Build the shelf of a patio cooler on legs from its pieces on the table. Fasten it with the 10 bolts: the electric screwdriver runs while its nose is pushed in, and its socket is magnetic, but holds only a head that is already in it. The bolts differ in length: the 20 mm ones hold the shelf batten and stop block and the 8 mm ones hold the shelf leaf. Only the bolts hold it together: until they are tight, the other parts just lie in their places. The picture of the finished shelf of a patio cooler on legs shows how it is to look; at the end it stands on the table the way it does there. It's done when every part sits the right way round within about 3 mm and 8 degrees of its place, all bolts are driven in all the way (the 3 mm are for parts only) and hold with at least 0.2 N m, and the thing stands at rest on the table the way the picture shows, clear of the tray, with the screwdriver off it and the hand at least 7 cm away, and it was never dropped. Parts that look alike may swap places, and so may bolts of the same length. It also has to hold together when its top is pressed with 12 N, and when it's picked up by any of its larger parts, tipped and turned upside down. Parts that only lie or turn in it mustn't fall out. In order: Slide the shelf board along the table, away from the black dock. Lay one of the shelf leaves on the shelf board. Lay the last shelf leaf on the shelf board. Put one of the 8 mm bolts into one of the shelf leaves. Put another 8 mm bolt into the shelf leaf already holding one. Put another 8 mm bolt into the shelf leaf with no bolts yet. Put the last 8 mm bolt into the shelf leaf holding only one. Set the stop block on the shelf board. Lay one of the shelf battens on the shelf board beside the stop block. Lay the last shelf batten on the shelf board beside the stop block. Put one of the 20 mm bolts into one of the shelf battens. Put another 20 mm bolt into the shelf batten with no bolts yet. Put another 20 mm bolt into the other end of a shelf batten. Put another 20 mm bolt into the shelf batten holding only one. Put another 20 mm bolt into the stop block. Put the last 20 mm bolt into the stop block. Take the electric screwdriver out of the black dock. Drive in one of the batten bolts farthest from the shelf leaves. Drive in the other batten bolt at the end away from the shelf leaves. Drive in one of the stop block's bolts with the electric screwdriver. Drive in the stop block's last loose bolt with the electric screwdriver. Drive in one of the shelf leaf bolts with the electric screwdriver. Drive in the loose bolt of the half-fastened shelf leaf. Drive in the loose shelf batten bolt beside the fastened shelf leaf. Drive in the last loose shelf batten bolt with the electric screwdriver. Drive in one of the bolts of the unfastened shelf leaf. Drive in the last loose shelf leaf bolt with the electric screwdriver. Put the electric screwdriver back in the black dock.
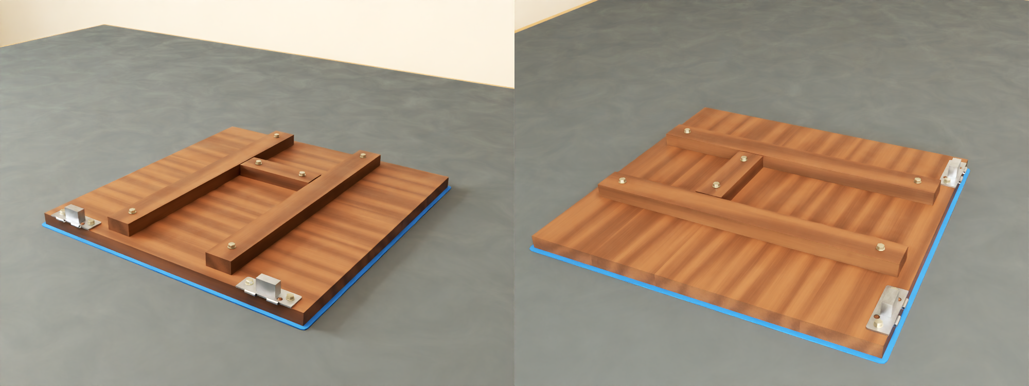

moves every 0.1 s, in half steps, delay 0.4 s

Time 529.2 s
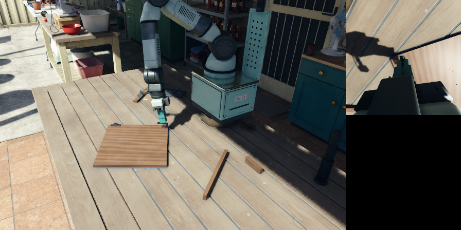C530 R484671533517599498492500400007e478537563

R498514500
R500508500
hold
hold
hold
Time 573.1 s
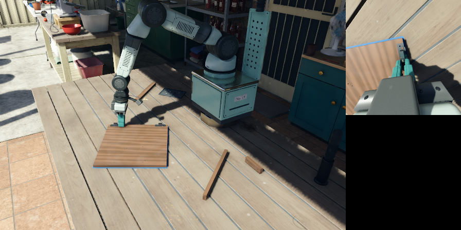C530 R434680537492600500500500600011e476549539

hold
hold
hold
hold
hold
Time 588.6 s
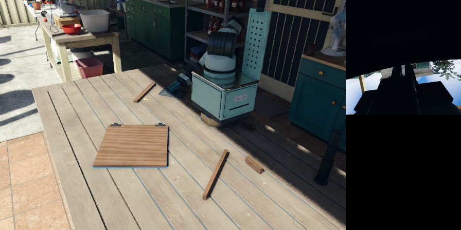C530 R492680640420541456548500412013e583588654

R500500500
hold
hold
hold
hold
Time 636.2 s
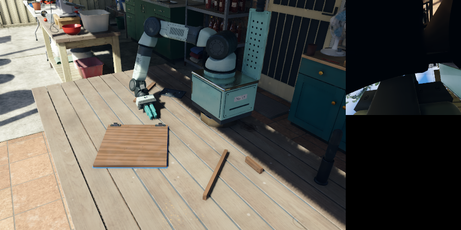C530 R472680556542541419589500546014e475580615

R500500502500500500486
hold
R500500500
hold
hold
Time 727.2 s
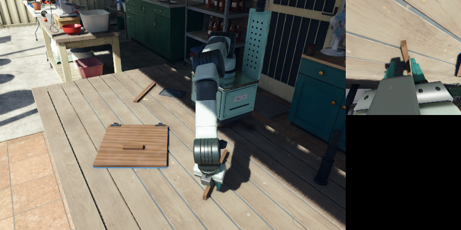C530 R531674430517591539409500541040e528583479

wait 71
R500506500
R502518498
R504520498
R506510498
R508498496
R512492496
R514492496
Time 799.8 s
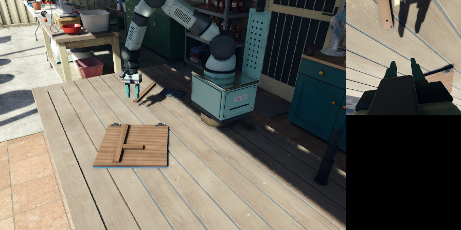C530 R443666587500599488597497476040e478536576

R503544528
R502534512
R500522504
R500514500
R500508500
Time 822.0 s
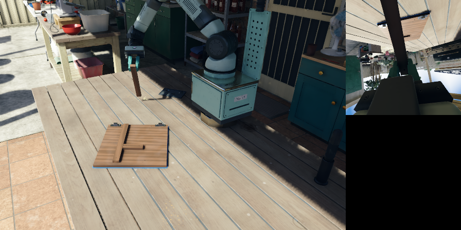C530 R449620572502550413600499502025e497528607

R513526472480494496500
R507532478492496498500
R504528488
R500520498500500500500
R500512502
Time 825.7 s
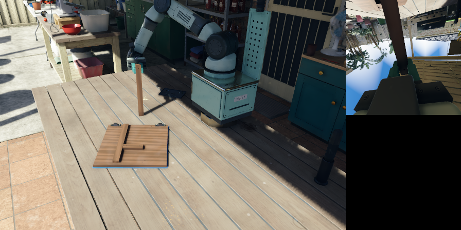C530 R455621567519500402598500519025e488552621

hold
hold
hold
hold
hold
hold
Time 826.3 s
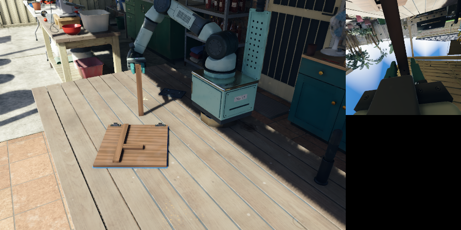C530 R455621567519500402598500519038e488552621

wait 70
R500500500502500500505
R500500498510500502500
R500502498518500504500
R500502498532498507497
R500504500544498509500
R500504500556500511500
R500504500560500513500
R502504500562500513500
R502502500564500512500
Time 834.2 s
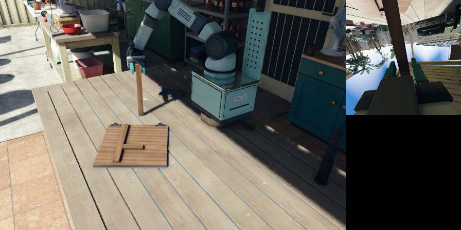C530 R455621566520518404598500520042e490542615

R500502500562500513500
R500502500564498514500
R500504502564500514500
R500504502562500513500
R500502502564500512500
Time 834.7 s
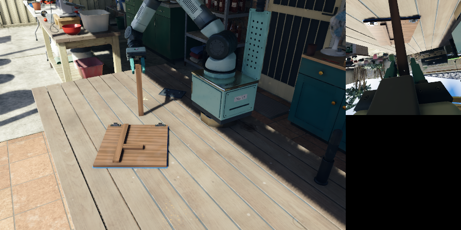C530 R455623566515567427598499519040e499520594

R500502500562500513500
R500502500558500513500
R502500500556500511500
R500500500552500511500
R500502500548500511500
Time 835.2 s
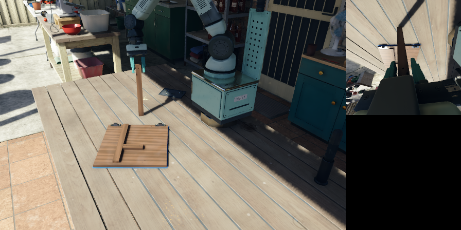C530 R455623567505597476598500520040e510508572

R500502500550500511500e502508430
R502502502552500509500
R500502502554500511500
R500500500554500511500
R498498500546500511500
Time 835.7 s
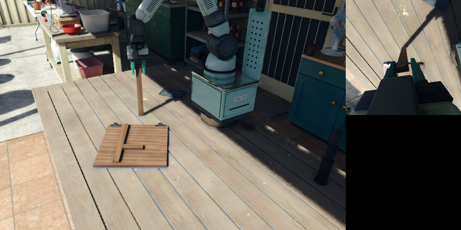C530 R455623567496598519598500520040e514507557

R498498500534500507500
R500500500522500505500
R502500502514500502500
R502500502508500500500
R500502500504500500500
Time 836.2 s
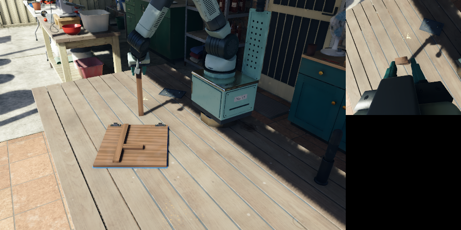C530 R455623567488580559598500520040e513513536

hold
R502500500
hold
hold
hold
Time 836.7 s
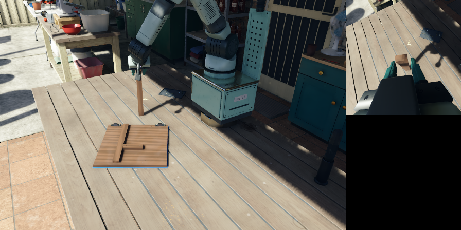C530 R455624567486571569598500520040e512516529

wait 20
R500500500502500500460
hold
hold
hold
hold
hold
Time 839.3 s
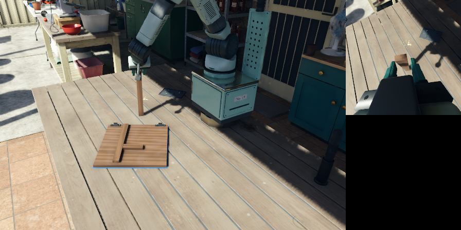C530 R455624567486571569598500520031e512517529

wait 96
R500494500
R500480500
R500468502496496500500
R496468506490482498500
R492476512484468494500
R482488518478454491500
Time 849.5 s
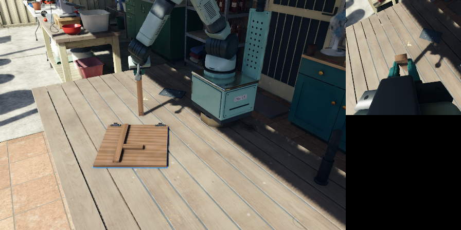C530 R455622567486571569598500520025e513516530

R475498523476448489500
R466504521476450487500
R462506513480454486500
R460506505484460488500
R460506501486462488500
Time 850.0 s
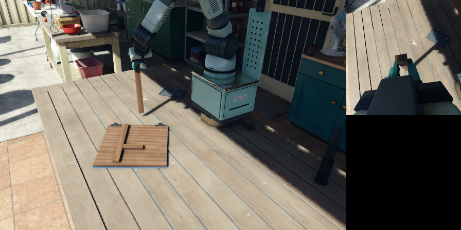C530 R453617570474580554589499545025e519508540

R462510495488464486500
R462512491488464484500
R458512485488462484500
R453514477490460482500
R449520465489456478500
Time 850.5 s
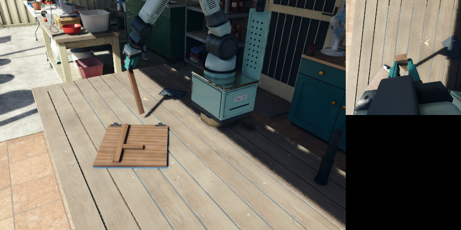C530 R443619572468590528566500575025e517505555

R447526453489450476500
R442530437491444472500
R446532423495442470500
R456536411497444470500
R466540403499444472500e418584482
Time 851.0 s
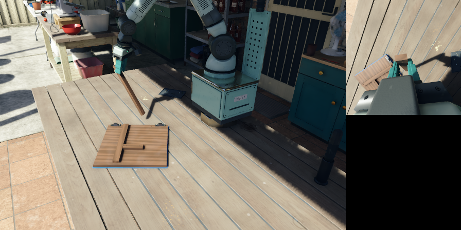C530 R429624564480598507530500595025e502513570

R480540402503448474500
R492538398505450474500
R502538398507452476500
R510540402509454478500
R520542404512454480500
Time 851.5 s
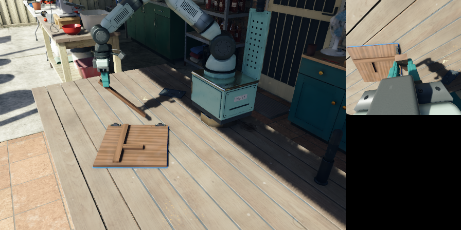C530 R419633542506600502480500598025e480533567

R528540405514456482500
R536540411514456484500
R544538417516458484500
R552538421516458484500
R556538427518460486500
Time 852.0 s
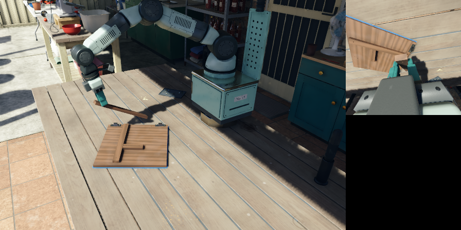C530 R421643518521597515444500583025e471550551

R566542430518458488500
R572542434520458490500
R575538442520460492500
R579540446520462492500
R583542454520462494500e543534439
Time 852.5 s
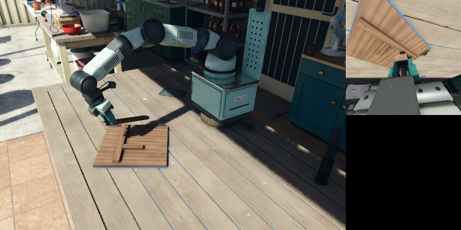C530 R435654495524588540415500552025e475570524

R587544458520462496500
R587544466520464496500
R575540474518470498500
R556538481512478498500
R532532487506486500500
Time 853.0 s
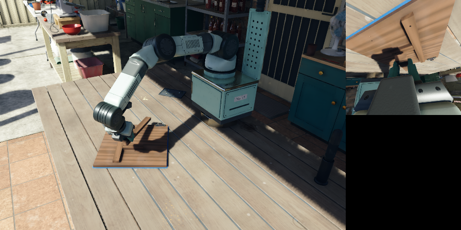C530 R456665481511578562402499519025e486579506

R512526494502494500500
R502520496502498500500
R496514498
R496508500
hold
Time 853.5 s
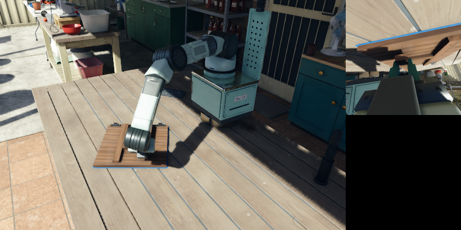C530 R469673477500571570400500501025e494584497

hold
hold
hold
R500500500
hold
hold
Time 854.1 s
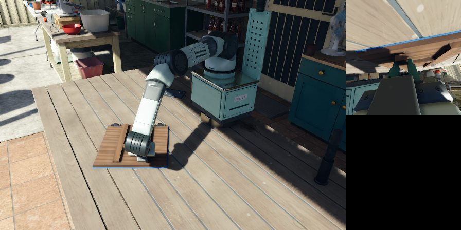C530 R468676476500571570400500501025e495588496

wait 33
R500502500500498500500
R500504498
R500506498
R500508500
R500506500
R500504498
hold
hold
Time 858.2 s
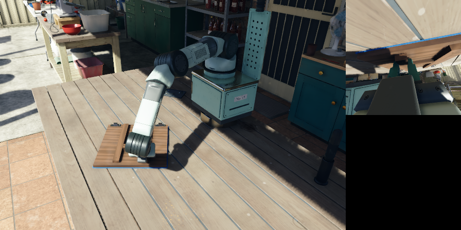C530 R468677476500571570400500500025e495589496

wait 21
R500504500500500500515
R500504500500500500509
hold
hold
hold
hold
hold
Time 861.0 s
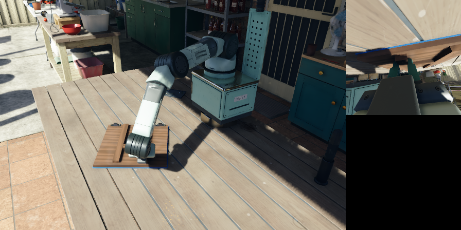C530 R468678476500571571400500500031e495590496

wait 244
R500496500
R500482500
R500466504498500500490
R502456520498502502500
R505454542496506502500
R510464566492512504500
R512474588488518506500e460398567
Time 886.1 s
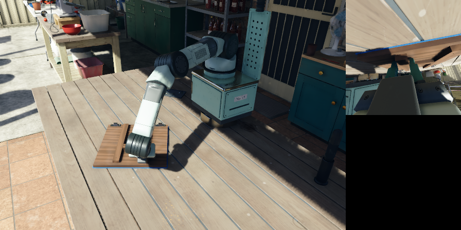C530 R468676476500571571400500500034e495586496

R512484600484524508500
R511488606482532508500
R513490606480540508500
R510492604478544509500
R509494606478548507500
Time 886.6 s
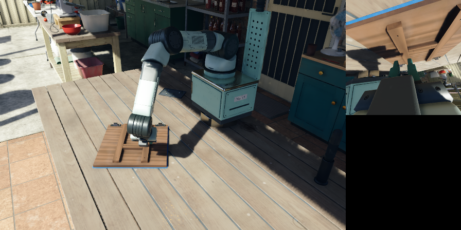C530 R470667492503576565401496509024e487562510

R508498604478550505500
R512502596482548500500
R512502596484548500500
R514498600486550498500
R514496600486550494500e487480618
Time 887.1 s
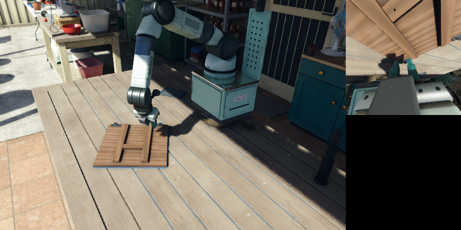C530 R474665519518587546412494546024e481543534

R512498602488550492500
R513500606490550490500
R512502604492550488500
R512502600494550486500
R512500602496550482500
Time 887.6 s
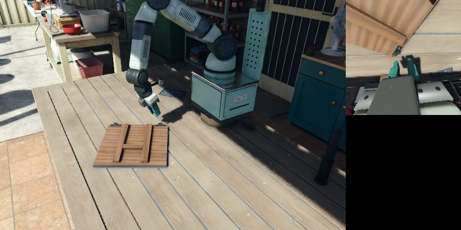C530 R477665545534592521441504580024e478537562

R510500600496546480500
R508502602497546478500
R510504602499546476500e514538598
R510504600499544474500
R510504600501542472500
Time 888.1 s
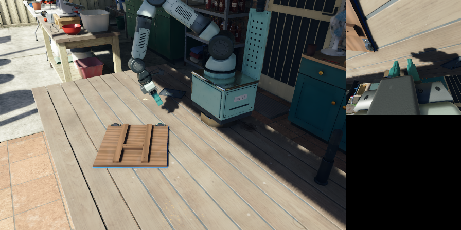C530 R481665572549587496483514598024e480539592

R510504602503540470500
R510506602503536468500
R510510604503532470500
R510516604503526474500
R512524596504518480500
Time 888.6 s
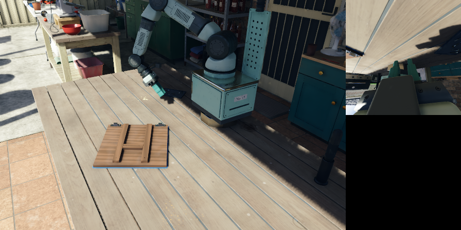C530 R484666599562574473526513596024e484551614

R514532588504514486500
R509538560502508492500
R507540532
R504532512
R502520504
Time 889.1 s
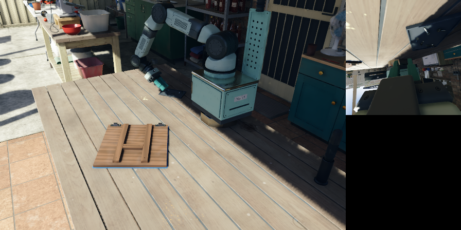C530 R487669623569560459550503587024e485566624

R500512500502500500500
R500508498
hold
hold
hold
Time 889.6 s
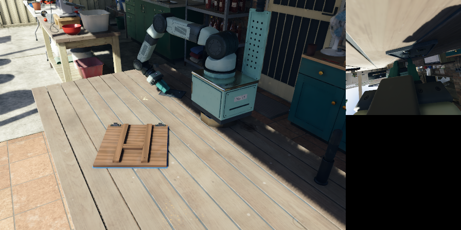C530 R488678632569558457553500585024e485578628

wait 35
R500500500500500500487
R500502500
R502504500
R502506500
R502508500
R500508500
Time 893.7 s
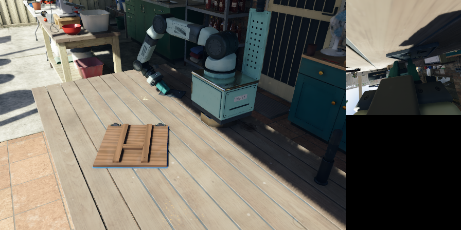C530 R488678632569558457553500585019e485578628

R500506500
R500504500
hold
hold
R500500500500500500489
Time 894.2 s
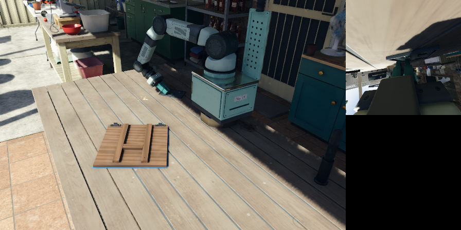C530 R489680632569558457553500585011e485579628

hold
hold
hold
hold
hold
hold
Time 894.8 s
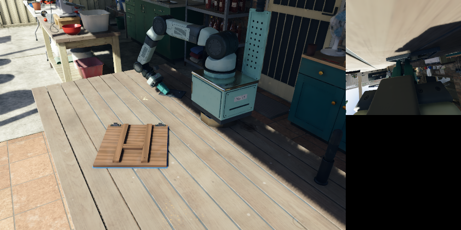C530 R489680632569558457553500585007e485580628

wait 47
R500492500
R500474498e506476502
R492456488502500502500
R477446473502498508500
R459448449500496516500
R444460427501496526500
R438470411505494536500
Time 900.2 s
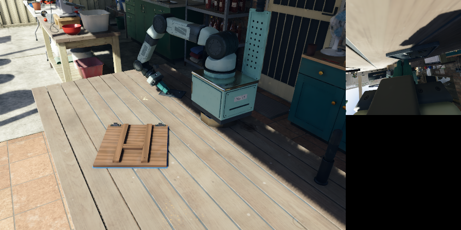C530 R488676631569558457553499585006e486575628

R440476409507492544500
R442480409507490550500e521410463
R444482411507490552500
R444486407509490552500
R448490407511488552500
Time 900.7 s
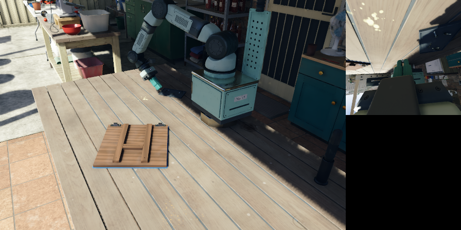C530 R474666612553576463547509588006e486553618

R450494403511486550500
R452496401513486550500
R456498397515486550500
R459498395517486548500
R464500399517488546500
